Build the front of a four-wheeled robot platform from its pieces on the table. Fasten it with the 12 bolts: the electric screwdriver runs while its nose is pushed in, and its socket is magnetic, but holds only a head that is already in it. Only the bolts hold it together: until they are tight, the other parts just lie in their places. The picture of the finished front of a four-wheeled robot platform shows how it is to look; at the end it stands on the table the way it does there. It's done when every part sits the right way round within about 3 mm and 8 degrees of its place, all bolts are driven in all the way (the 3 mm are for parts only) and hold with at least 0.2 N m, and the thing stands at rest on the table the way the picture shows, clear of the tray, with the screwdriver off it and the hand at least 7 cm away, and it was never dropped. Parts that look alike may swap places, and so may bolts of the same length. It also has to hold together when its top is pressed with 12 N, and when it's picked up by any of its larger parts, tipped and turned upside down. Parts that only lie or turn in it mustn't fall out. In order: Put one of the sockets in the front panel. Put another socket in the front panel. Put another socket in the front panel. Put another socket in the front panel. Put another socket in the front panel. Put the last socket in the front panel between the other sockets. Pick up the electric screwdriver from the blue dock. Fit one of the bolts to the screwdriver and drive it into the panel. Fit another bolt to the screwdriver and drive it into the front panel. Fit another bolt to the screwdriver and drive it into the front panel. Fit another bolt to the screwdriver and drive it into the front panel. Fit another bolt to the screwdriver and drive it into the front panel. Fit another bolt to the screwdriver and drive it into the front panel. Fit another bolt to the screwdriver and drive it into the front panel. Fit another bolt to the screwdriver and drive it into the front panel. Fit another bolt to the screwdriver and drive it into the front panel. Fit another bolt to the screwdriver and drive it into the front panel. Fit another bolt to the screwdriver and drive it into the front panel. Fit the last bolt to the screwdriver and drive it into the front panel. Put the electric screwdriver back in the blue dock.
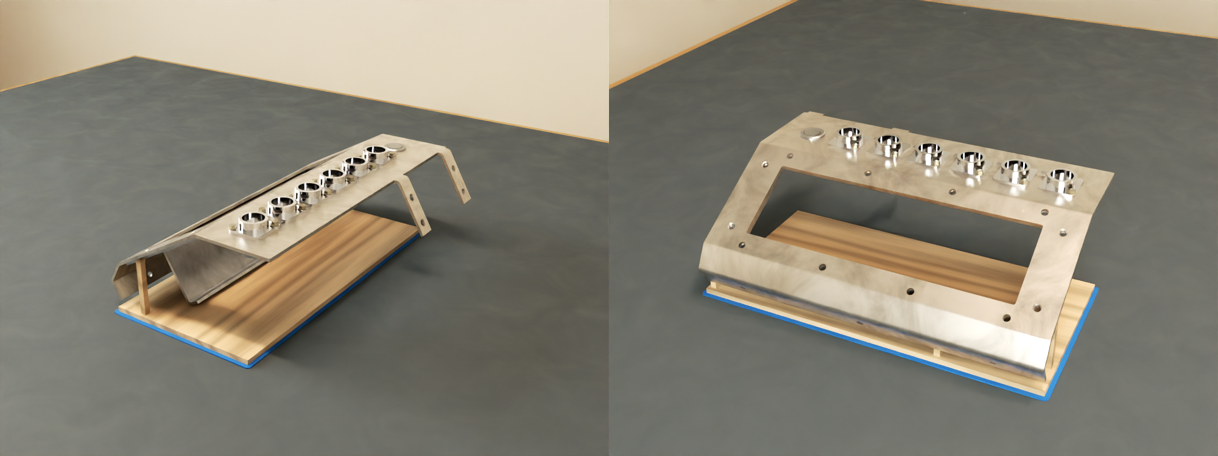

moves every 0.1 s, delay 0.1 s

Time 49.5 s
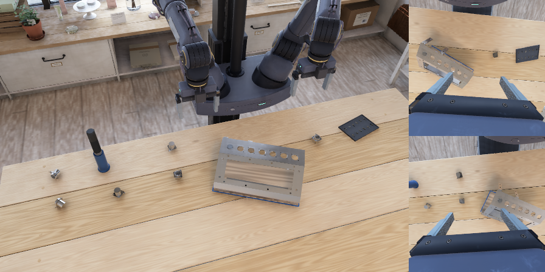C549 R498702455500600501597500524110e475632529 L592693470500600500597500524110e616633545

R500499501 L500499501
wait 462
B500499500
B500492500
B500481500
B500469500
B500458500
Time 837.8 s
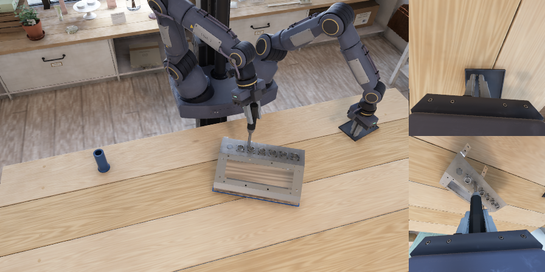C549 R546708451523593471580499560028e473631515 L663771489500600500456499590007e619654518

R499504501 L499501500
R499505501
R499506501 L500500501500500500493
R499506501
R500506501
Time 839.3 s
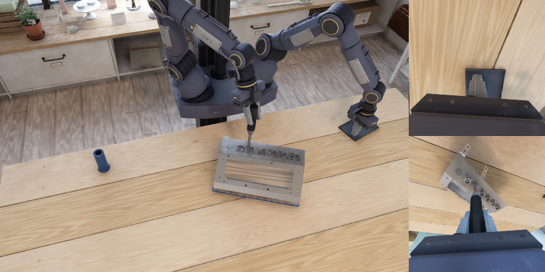C549 R546709451523593470580500560028e473631514 L663770489500600500456500590000e619654518

L500498503
R499505501 L502498503
L502499502
L501500502
L500501501
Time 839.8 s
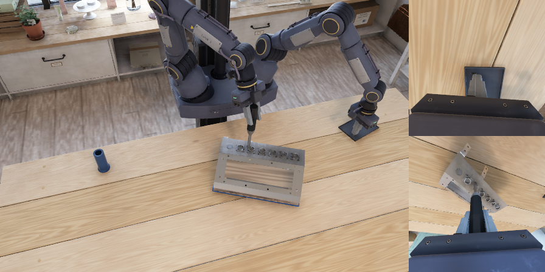C549 R546710451523593470580500560028e473631514 L664770490500600500456499590000e619654518

R499505501 L500501501
hold
L500501501500500500514
L499501501500500500510
hold
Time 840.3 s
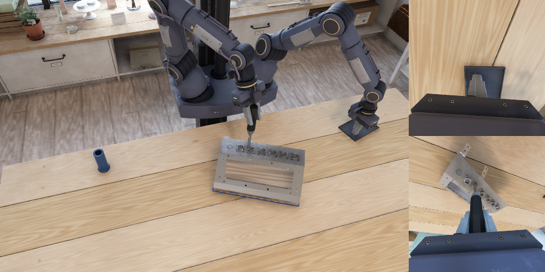C549 R546710451523593470580500560028e473631514 L664771490500600500456500590000e620654518

L499500500
hold
hold
hold
R498504501
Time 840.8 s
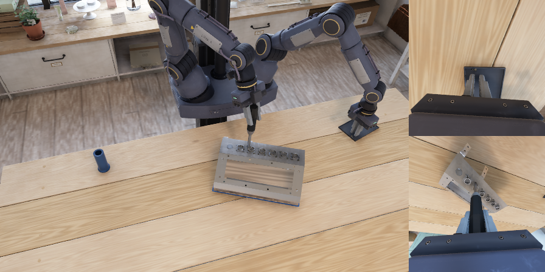C549 R546710451523593470580500560028e473631514 L664771490499600500456499590010e620654518

R498505501
L499497501
L499495501
L500494500
L500492500500500500503
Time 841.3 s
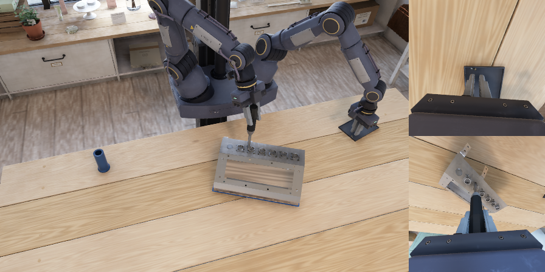C549 R546710451523593470580500560028e473631514 L664770490499600500456499590010e620654518

L500493500500505500500
L499494499500511500500
L499497499500521500500
L500498498499531500495
L501499498499539500500
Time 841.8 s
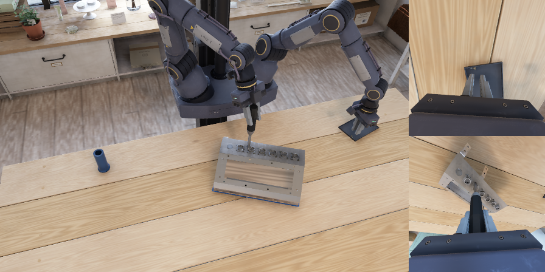C549 R546710451523593470580500560028e473631514 L664767490499600501478499597013e620652520

L500499497500544500500
R499502500 L500499497500546500500
R499498500 L500499497499544500500
R499494500 L499499498499541500500
R499490501 L499499499500536500500
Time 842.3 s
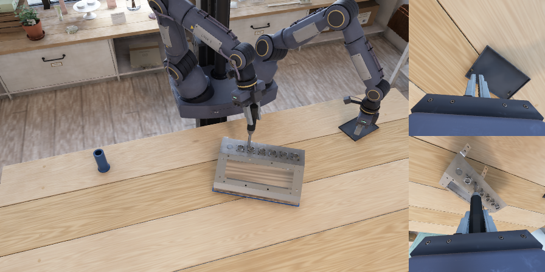C549 R546709451523593471580499560028e473631514 L664767488499600500555500583006e625653526

R500484502 L499499499500531500500
R502480504 L499499499500525500500
R504481505 L499501499500518500500
R506483506 L499502499500512500500
R506488505 L499502499499506500500
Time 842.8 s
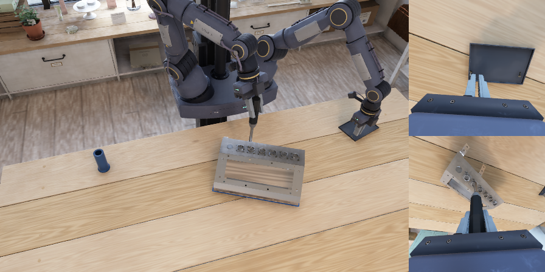C549 R547701452523593471580500560028e472631516 L664768487499600501588500548006e628654528

R504491504
R502495502 L499499501500500500500
R500497501
hold
hold
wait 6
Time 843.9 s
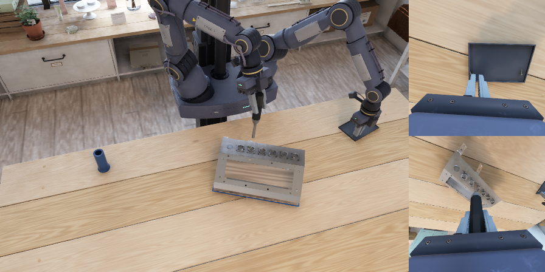C549 R549698453523593470580500560028e473630516 L664768487499600500589500545006e629654528

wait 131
L502493503500496500500
L506487506500489499500
L513483510500479499500
L518485514500469500500
L521489516500461500500
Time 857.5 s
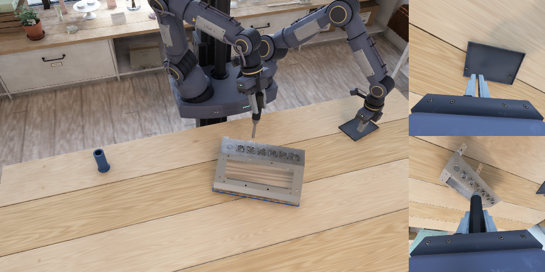C549 R549698453523593470580500560028e473630516 L668763490500600500577500564006e628652530

L524493517500456500500
L523497517500456500500
L523500517501457500500
L520503515501462500500
L518506513500467499500
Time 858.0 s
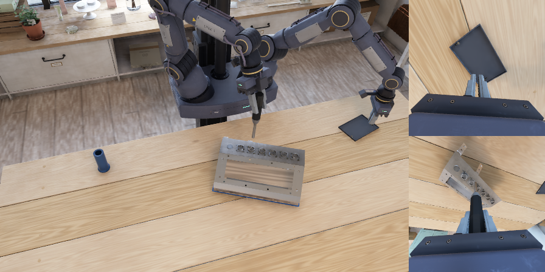C549 R549698453523593470580500560028e473630516 L681761498499600501508499600006e629653529

L516509511500472499500
L513510509500478499500
L509510508500485500500
L506507506500491500500
L502504503
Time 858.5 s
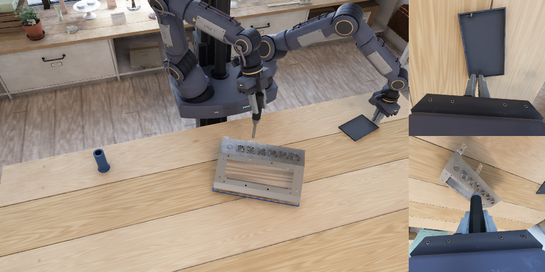C549 R549698453523593470580500560028e473630516 L689767503499600501467499594006e632659526

L500501501500499499500
hold
hold
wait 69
L499499501500499500504
L498501500500496500500
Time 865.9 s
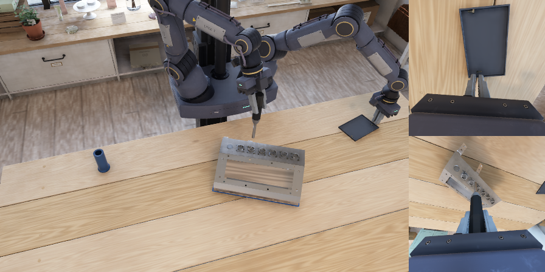C549 R549698453523593470580500560028e473630516 L689768503500600501465499594006e633660526

L496503500499494500500
L496503499499494500500
L497502500500495500500
L498502500500497500500
L499502501
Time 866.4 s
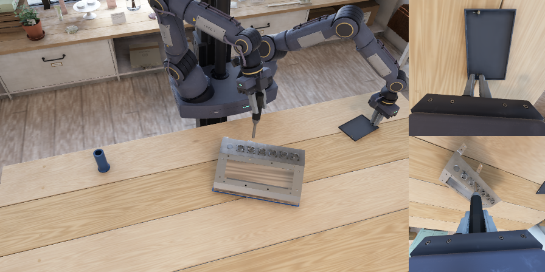C549 R549698453523593470580500560028e473630516 L688769503500600500457500590010e633660525

L499502501
L499502500
hold
L499500501
hold
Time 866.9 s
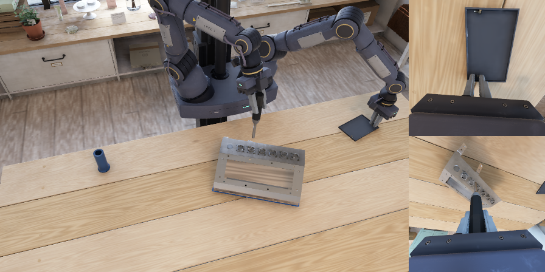C549 R549698453523593470580500560028e473630516 L688771503500600500456500590010e633661524

hold
L499499501500500500490
hold
hold
L499499500
hold
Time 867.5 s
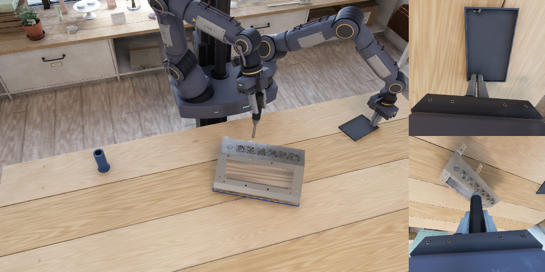C549 R549698453523593470580500560028e473630516 L688771503499600500456500590002e633661524

hold
hold
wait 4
L499498501
hold
L499497501
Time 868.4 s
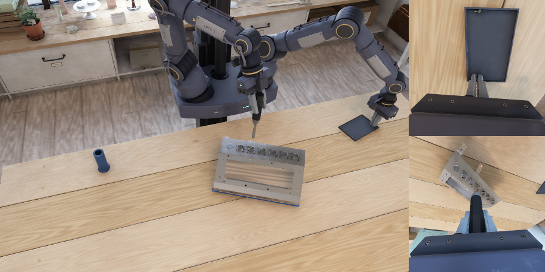C549 R549698453523593470580500560028e473630516 L688771503499600500456500590002e633661524

hold
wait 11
L498498500
L496498499
L496499498
L496500499
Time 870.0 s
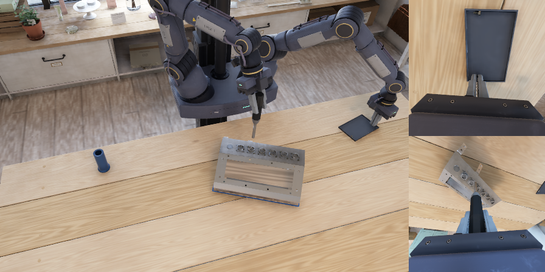C549 R549698453523593470580500560028e473630516 L688770503499600500456500590002e633660524

L497500500
L498500500
L499501500
hold
L499500501500500500514
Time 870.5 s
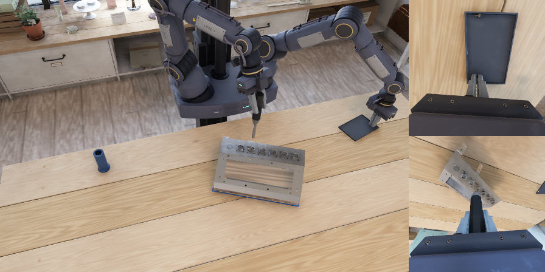C549 R549698453523593470580500560028e473630516 L687771502500600500456500590002e632661524

L499500501500500500507
hold
hold
hold
hold
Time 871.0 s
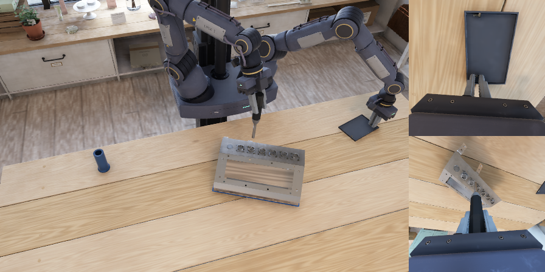C549 R549698453523593470580500560028e473630516 L687771502499600500456500590008e633661524

hold
hold
hold
hold
hold
L499497501
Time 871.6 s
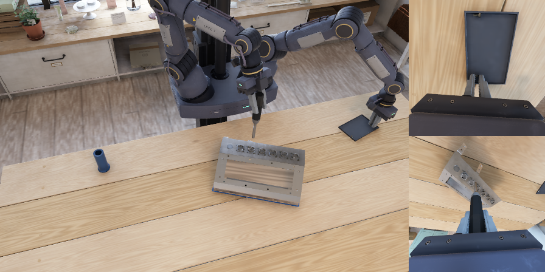C549 R549698453523593470580500560028e473630516 L687771502499600500456500590008e633661524

L499494501
L499492500
L499491500500499500503
L499493501500494500503
L499495502500487499503
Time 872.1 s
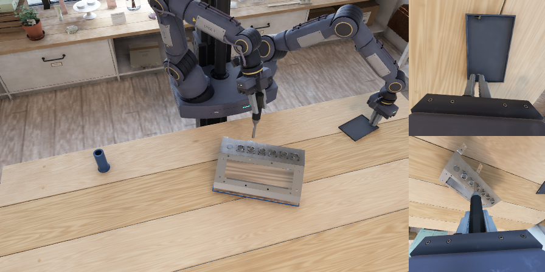C549 R549698453523593470580500560028e473630516 L687768502499600500454500589008e632659524

L498497502500477500497
L497498502500467500500
L496499502500460500500
L496499503500455500500
L497498503500455500500
